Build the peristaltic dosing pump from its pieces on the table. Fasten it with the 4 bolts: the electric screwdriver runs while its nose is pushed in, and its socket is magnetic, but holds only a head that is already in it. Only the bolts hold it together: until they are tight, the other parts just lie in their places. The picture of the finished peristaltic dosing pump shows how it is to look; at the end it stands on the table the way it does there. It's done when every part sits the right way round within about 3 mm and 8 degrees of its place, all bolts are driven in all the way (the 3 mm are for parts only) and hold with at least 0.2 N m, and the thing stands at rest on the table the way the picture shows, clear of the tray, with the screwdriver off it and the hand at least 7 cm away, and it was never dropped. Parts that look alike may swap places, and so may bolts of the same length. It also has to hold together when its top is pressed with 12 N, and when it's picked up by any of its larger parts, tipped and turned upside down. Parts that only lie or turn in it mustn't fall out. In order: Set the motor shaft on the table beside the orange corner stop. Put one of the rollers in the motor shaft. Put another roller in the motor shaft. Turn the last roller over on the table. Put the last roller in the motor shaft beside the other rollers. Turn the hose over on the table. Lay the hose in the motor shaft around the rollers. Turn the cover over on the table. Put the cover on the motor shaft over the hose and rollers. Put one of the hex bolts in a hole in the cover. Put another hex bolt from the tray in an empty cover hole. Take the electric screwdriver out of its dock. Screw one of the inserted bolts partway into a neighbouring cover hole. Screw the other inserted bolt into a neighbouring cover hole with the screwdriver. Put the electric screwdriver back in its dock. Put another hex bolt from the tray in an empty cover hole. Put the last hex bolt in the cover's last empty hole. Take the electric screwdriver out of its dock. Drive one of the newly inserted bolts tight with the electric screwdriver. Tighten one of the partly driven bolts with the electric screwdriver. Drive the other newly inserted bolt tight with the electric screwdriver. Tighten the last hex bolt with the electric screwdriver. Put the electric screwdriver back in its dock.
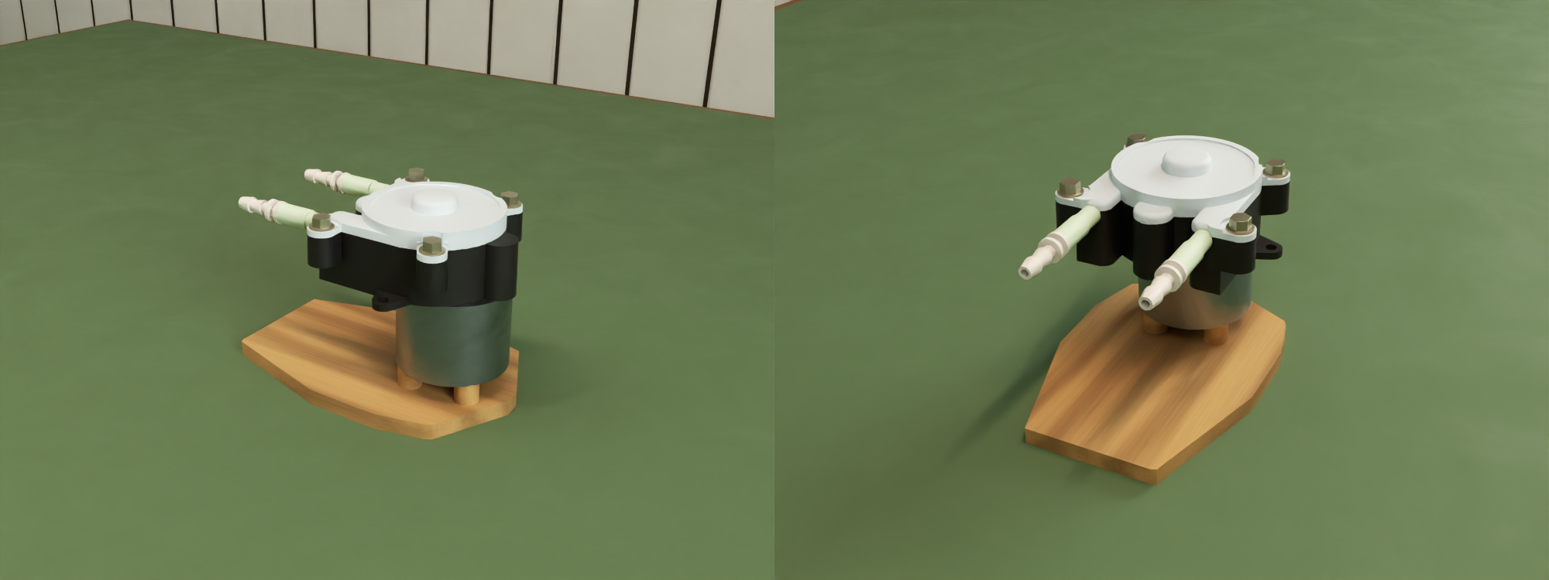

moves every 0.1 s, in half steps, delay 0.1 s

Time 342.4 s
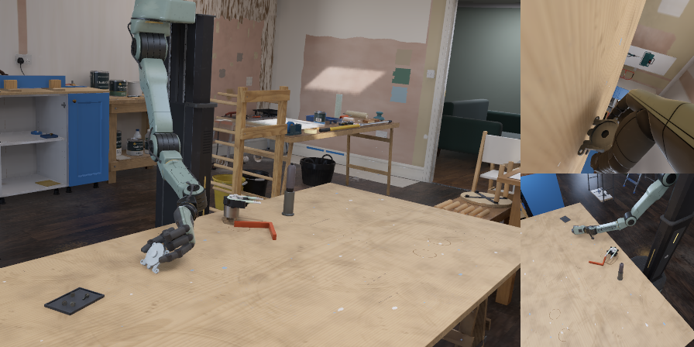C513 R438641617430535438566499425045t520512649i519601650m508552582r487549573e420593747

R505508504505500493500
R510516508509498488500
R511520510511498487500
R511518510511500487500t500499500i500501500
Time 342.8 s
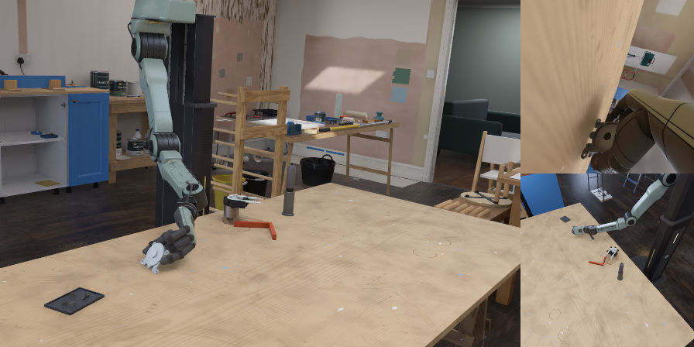C513 R439643618432540439566499425045t520512649i519601650m508552588r487548579e420593747

R515514512508500490500
R518510515507500494500t500497500i500502500
R519506518t500495500i500504500m500500501
R517502517t500497500i500502500
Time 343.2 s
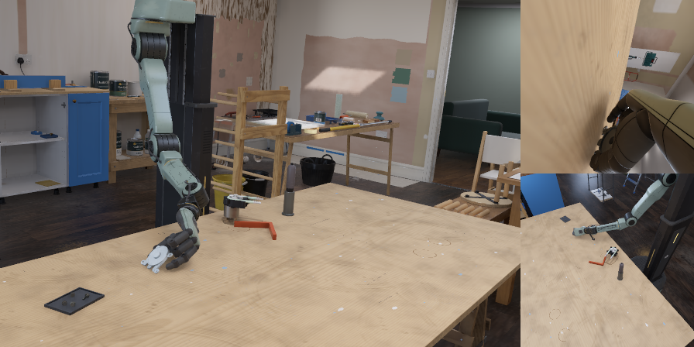C513 R442647621435549442566499425047t520511649i519601650m508552588r487548579e420593748

R512500513t500495500i500504500m500500501r500500501
R509500510t500498500i500502500
R513502511t500495500i500505500m500500501
R517500513t500498500i500503500
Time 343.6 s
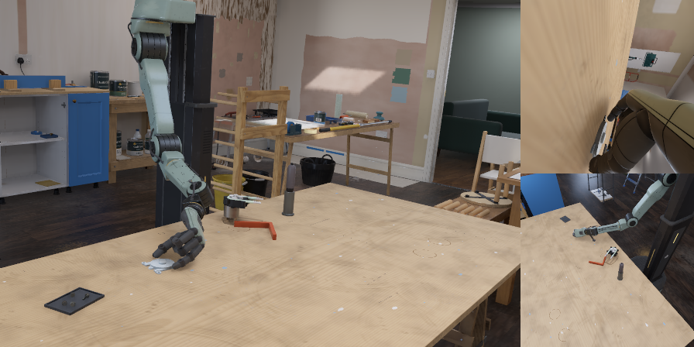C513 R445647624435549442566499425054t520506649i519606650m508552589r487548579e420594750

R518498515t500495500i500505500
R516498514t500495500i500504500
R510500508
R503500503
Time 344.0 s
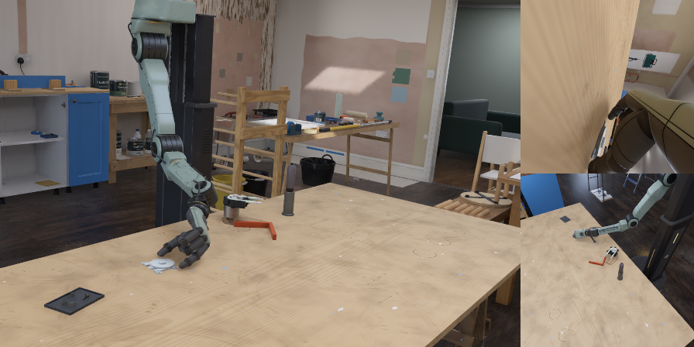C513 R449647627435549442566499425061t520502649i519611650m508552590r487548580e421595752

hold
hold
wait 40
R500494500
R500476500
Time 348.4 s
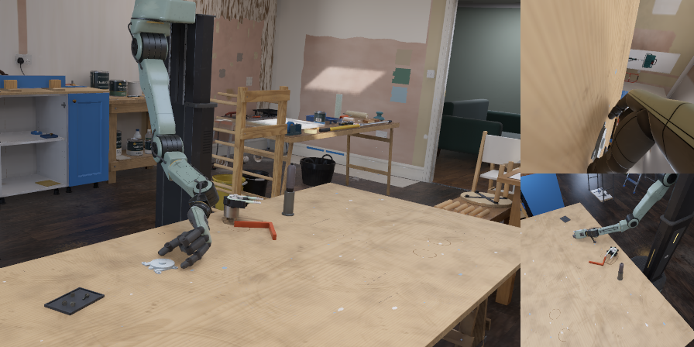C513 R449647627435549442566499425064t519499649i519612650m508552590r487548580e422595752

R495462496t500501500i500499500
R487460489497500503500t500504500i500496500
R478464483495500507500
R477470481495500507500t500503500i500496500
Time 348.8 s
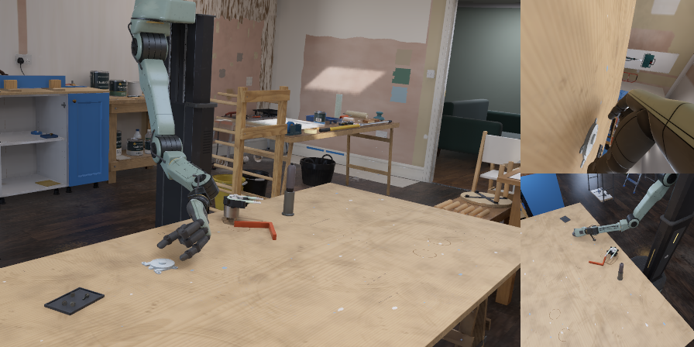C513 R448641626435548441566499425062t520500649i519611650m508552590r487548580e421596753

R481476482495500507500t500503500i500496500
R484482486496500505500t500503500i500496500
R489488490497502503500t500503500i500496500
R495494496t500503500
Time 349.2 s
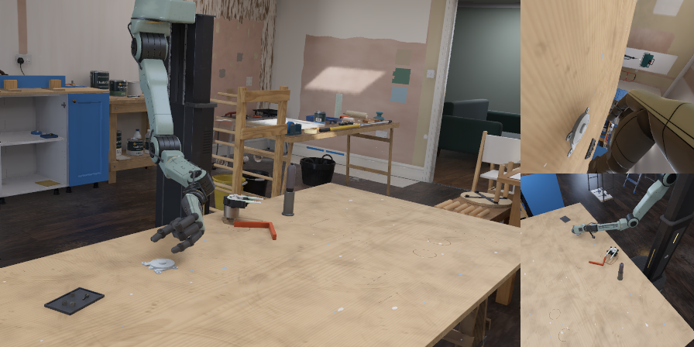C513 R444635622433543440566500425055t520505649i519605650m508552590r487548580e420595752

R500498500t500503500
Rt499500500
Rt500507500i501492500m500500499r500500499
Rt501516499i502482499m500499496r500500496
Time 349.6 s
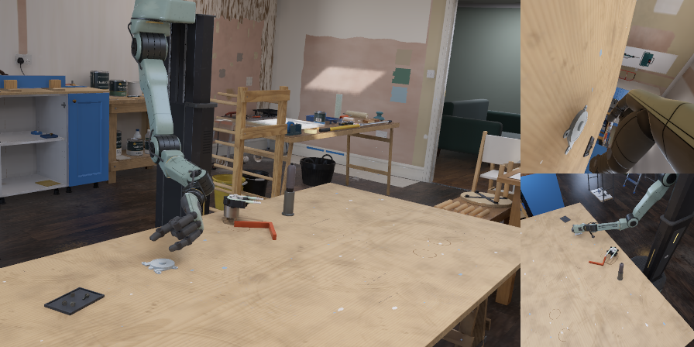C513 R443634622432543440566499425051t519507649i519603650m508552590r487548580e420595751

Rt501524498i502476497
Rt500496500i499508500m500500501r500500501
hold
hold
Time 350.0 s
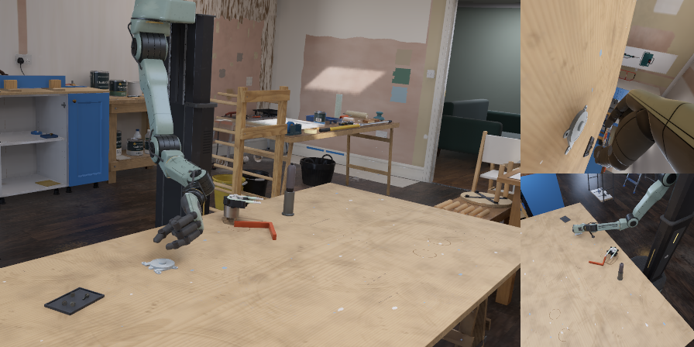C513 R443634622432543440566499425033t520520649i520591650m508552588r487548578e420595751

hold
Ri500501500
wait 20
R500506500
R498520499500498500500
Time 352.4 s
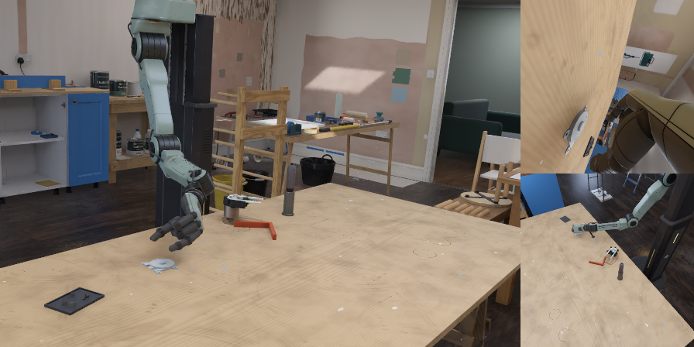C513 R443634622432543440566499425049t520510649i519603650m508552589r487548579e420595751

R497534497
R495544496502498501500
R497542497
R498538499
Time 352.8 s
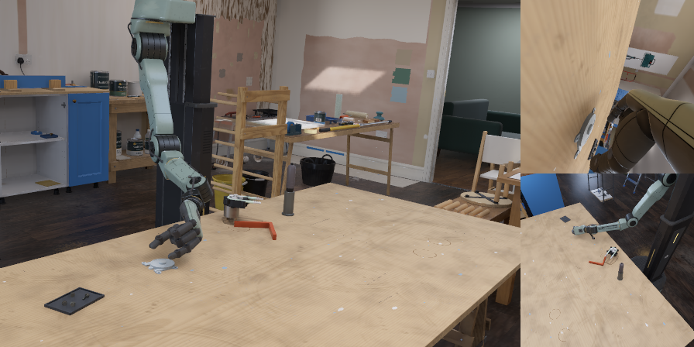C513 R443641621433543440567500426049t520510649i519603650m508552589r487548579e420594750

R500528500
hold
R500502500
R500500500
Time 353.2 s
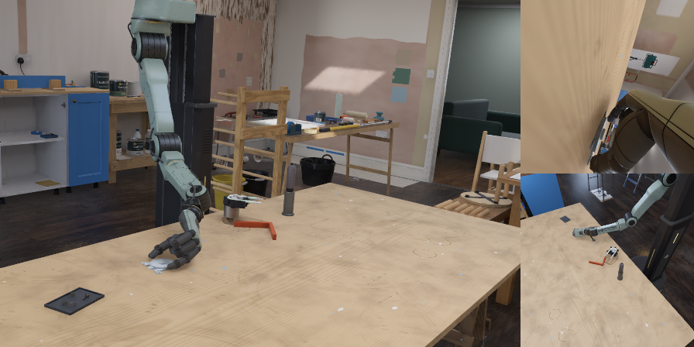C513 R443647621433543440567500426049t520510649i519603650m508552589r487548579e421593748

hold
R500500500
R500502500
R500504500
R500504500
hold
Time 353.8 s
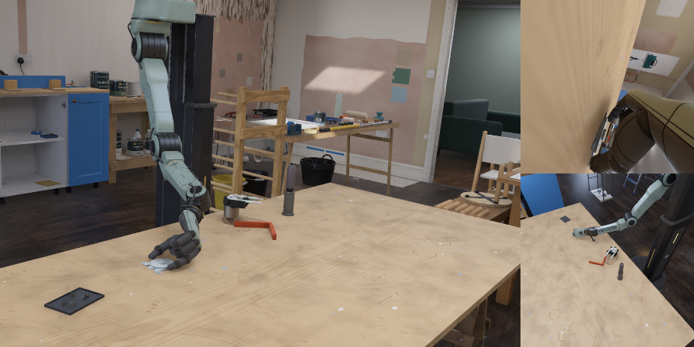C513 R443648621433543440567500426049t520510649i519603650m508552589r487548579e421593748

R500502500
hold
R497504501
R498504499
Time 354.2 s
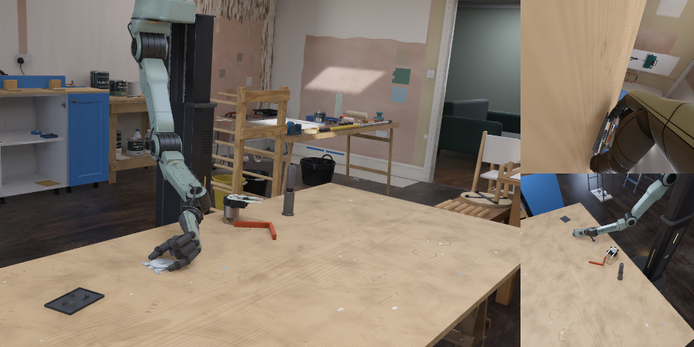C513 R443648621433543440567500426049t520510649i519603650m508552589r487548579e421593748

R500504500
R500504500
hold
R500500500i501500500
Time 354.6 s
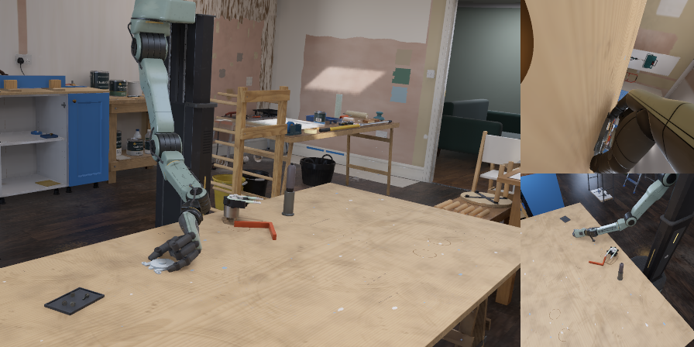C513 R443649621433543439567500426049t519509649i519603650m508552589r487548579e421592747

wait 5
Rt501501499
R498502499
R498504499
hold
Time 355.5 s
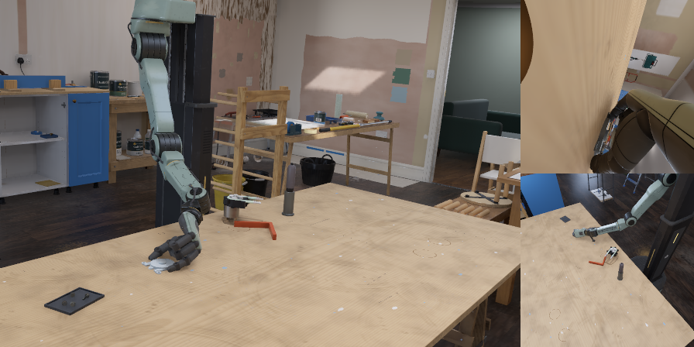C513 R443649621433543439567500426049t519510648i519603650m508552589r487548579e421593747

R500504500t501504501i501498500
Rt500507501i500495500
hold
R499506502i501495500
Rt501504500i501495500
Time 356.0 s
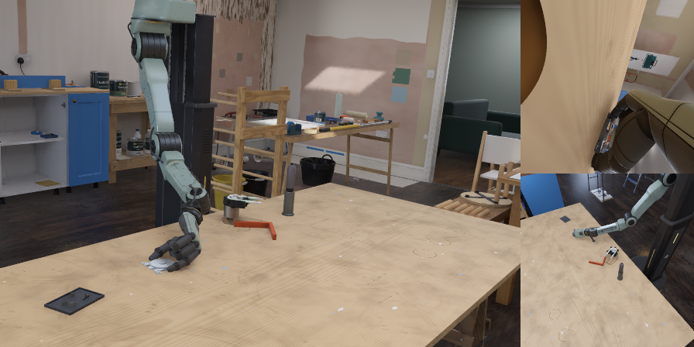C513 R443649621433543439567500426044t518514649i518601650m508552589r487548579e421592747

Ri501495500
R498504499t502504500i501495500
Rt502504500i501495500
Ri501494500
Rt502501500i502498500
Rt502505499i502494500m500500498r500500498
Rm500500496r500500496
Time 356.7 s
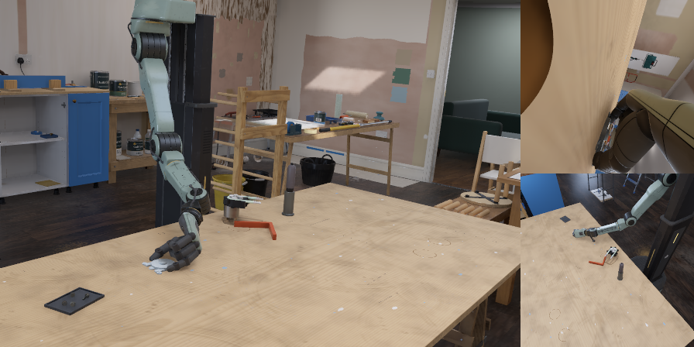C513 R443649621433543439567500426041t518516649i518599650m508552589r487548579e421592747

Rt502505500
R497506501i502493500m500500496r500500496
Rt502505500m500500496r500500497
Rm500500496r500501497
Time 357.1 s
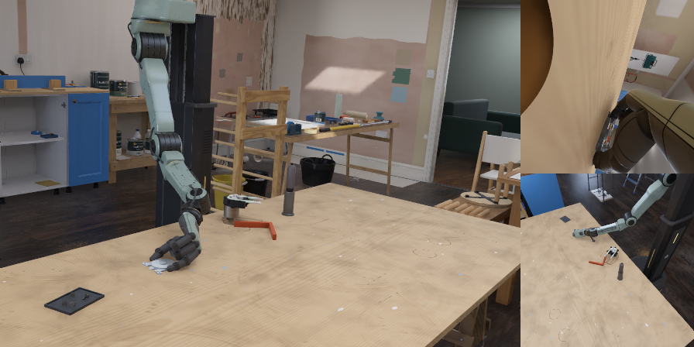C513 R443649621433543439567500426040t518517649i518599650m508552584r487549574e421592747

Rm500500497r500501498
Rm500501498r500501498
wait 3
R497500501
R499492502
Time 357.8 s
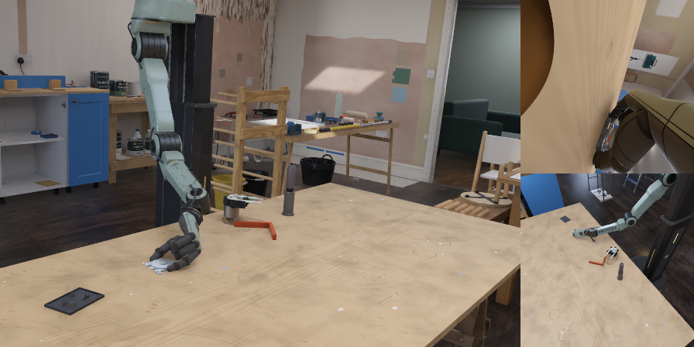C513 R443649621433543439567500426040t518517648i518599650m508553580r487550571e421592747

R499486502
R500480500t500505500i500494500
R501474498
R499470497
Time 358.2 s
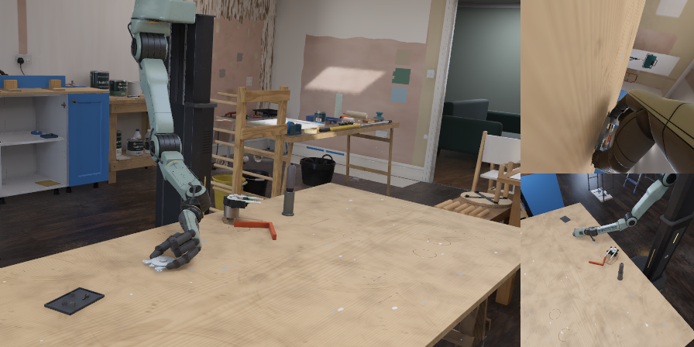C513 R443646621433543440567500426040t520517649i520598650m508553580r487550571e420593749

R498462499
R499458502
R501472503
R499490502
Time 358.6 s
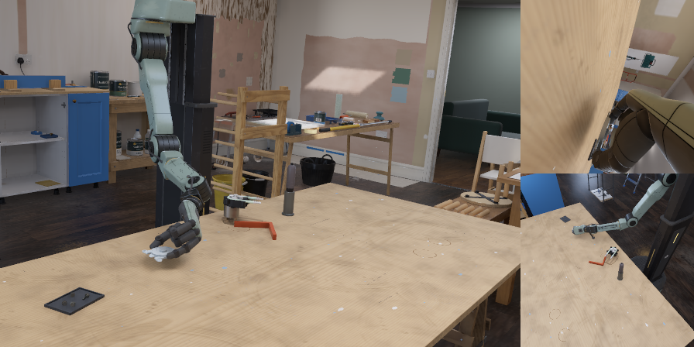C513 R442639621433543439567500426040t519516649i519598650m508553580r487550571e419595750

R500498500
hold
hold
hold
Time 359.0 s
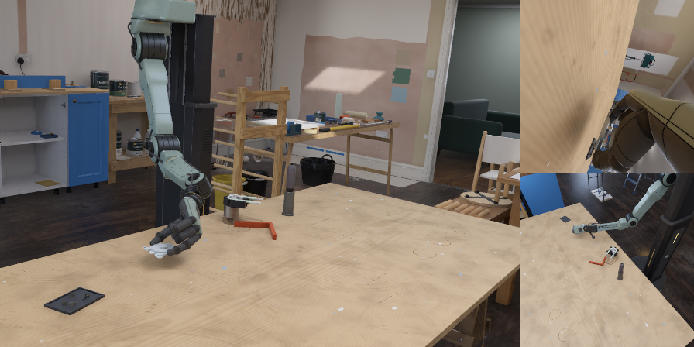C513 R443637621433543440567500426040t519516649i519598650m508553580r487550571e419595751

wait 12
Rt499505500
hold
R501494509500494500500i501495500
R505486521500488500500
R509478538500482500500
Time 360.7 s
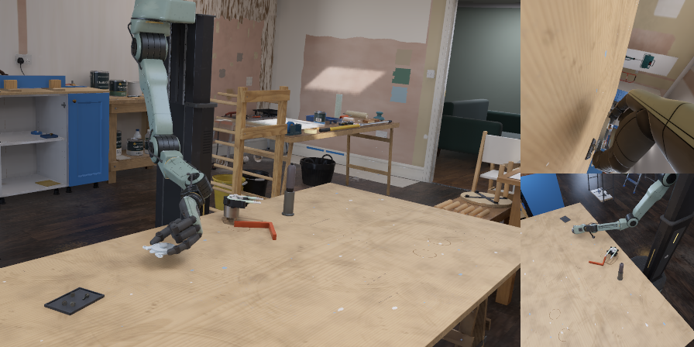C513 R443637621434543438568500427040t518516649i519597650m508553580r487550571e419596752

R515470551500474500500
R518468560500470500500t501506500
R518468562500468500500
R519470563500466500500
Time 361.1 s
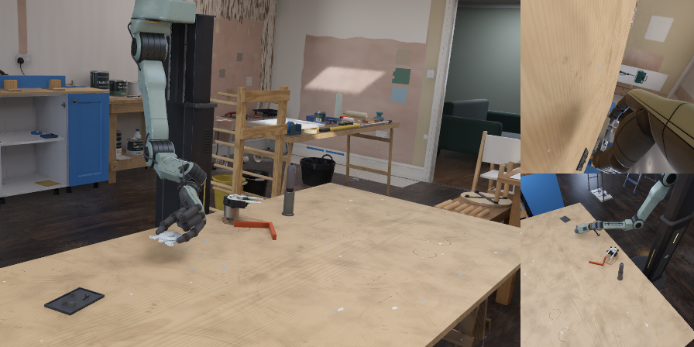C513 R446631632446543427580500441040t518516649i520598650m508553580r487550571e412603765

R519470563500464500500
R519474565500464500500
R517476564500466500500
R516478561500466500500
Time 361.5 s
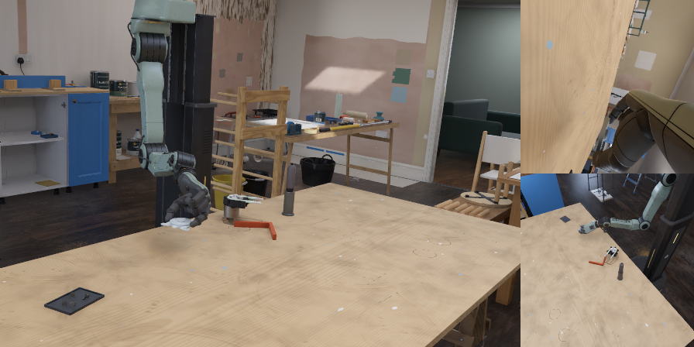C513 R451624645467543416593501464040t519517649i520598650m508553580r487550571e404607778

R518480560500464500500
R521484559500464500500
R519486558501464498500
R519488558501464498500
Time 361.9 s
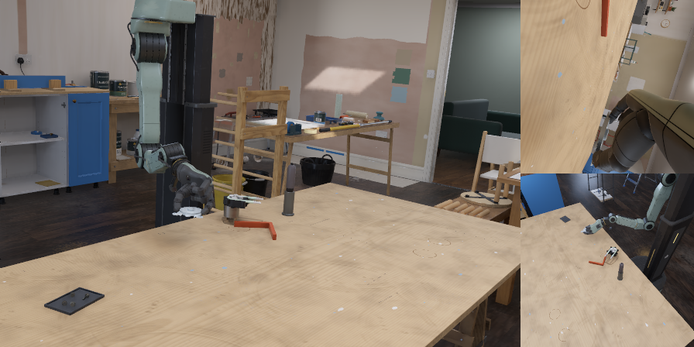C513 R456619659491542410599501490040t519517649i520598650m508553580r487550571e399609788

R518490560502464501500
R518488560502464501500
R518490560500464500500
R518492560500464500500
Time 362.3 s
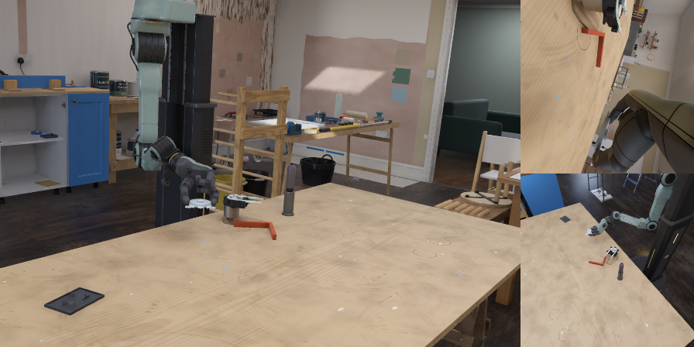C513 R461617672515543411599501517040t519517649i520598650m508553580r487550571e396610794

R518496560503464499500t501505499
R519496558503464499500
R517498558502464501500
R519500558502464501500
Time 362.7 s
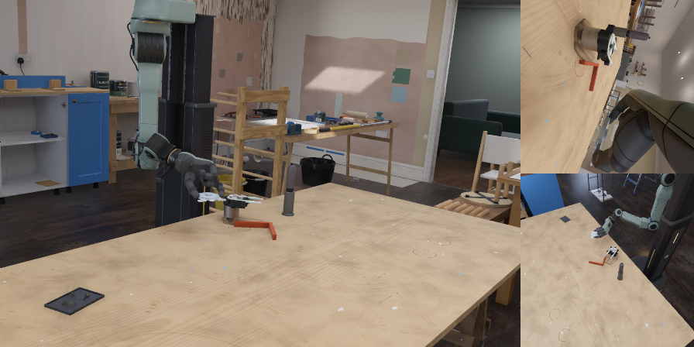C513 R466615686539542418590500543040t519517649i520598650m508553580r487550571e395610797

R519500558502464501500t500505500
R520502556502464501500
R522504555502464501500
R522506555502464501500
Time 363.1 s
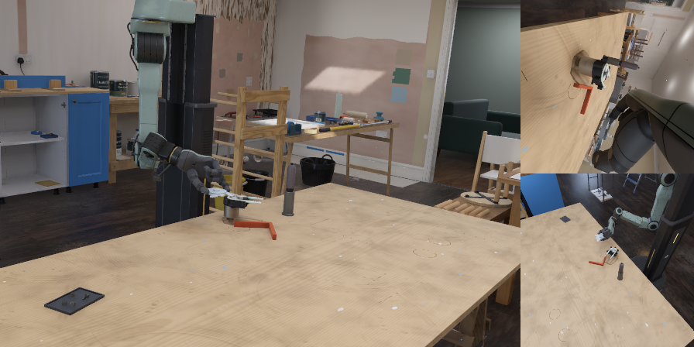C513 R471614699559542431576501565040t519517649i520598650m508553580r487550571e395610796

R522506555502464501500
R524510556502464501500
R524514556502462501500
R522516555502462501500
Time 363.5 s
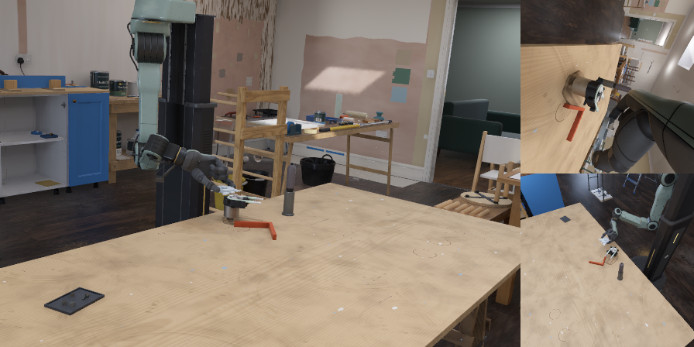C513 R476616712575543449556501583040t519517649i520598650m508553580r487550571e395610794

R520518554502464501500
R521518553502466501500
R519518547502468501500
R516516538502474501500
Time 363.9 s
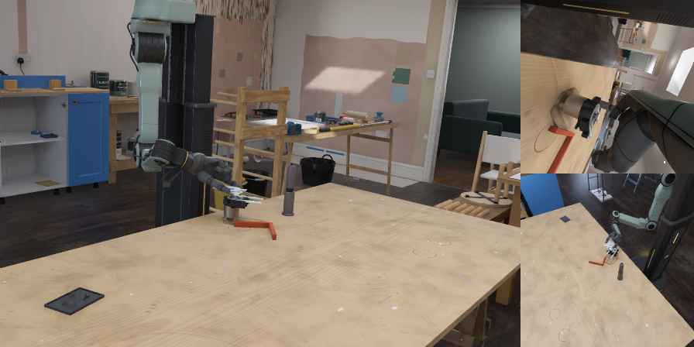C513 R482619725585543471532501595040t519517649i520598650m508553580r487550571e397610791

R511512528502482501500
R506506517502488501500
hold
hold
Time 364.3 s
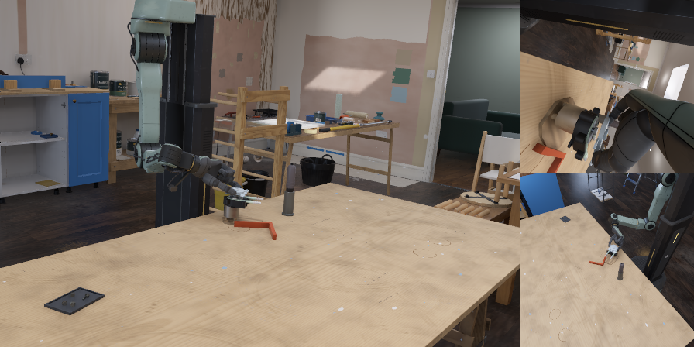C513 R484622732589543484518500598040t519517649i520598650m508553580r487550571e398609789

hold
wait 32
R501502498
R504508495499500497500
R504512495
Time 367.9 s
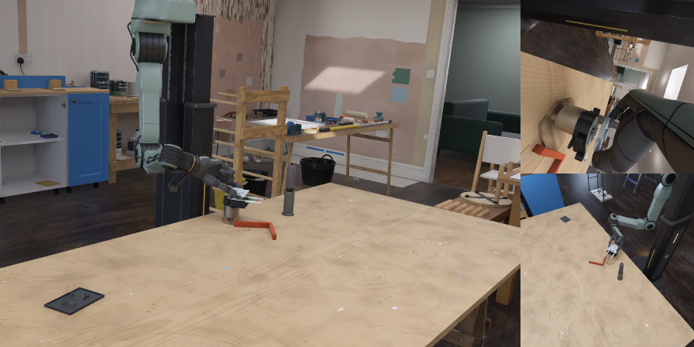C513 R485622732589543484517500599040t519517649i520598650m508553580r487550571e398609788

R503512499
R500510500
R500506500
hold
